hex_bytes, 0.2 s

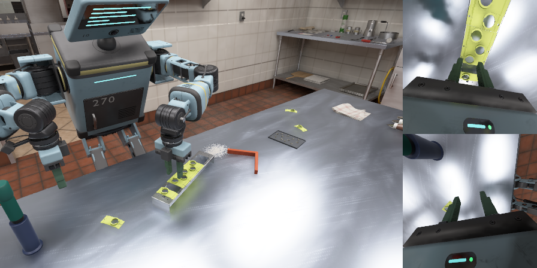R -419 469 555, 0 100 0, -60 0 80, 46. L -91 519 647, 0 100 0, 87 0 -50, 33. Base. Camera 601, 0 49 87, 100 0 0

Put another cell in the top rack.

800800800800800800956809806739800800800B2C800800800
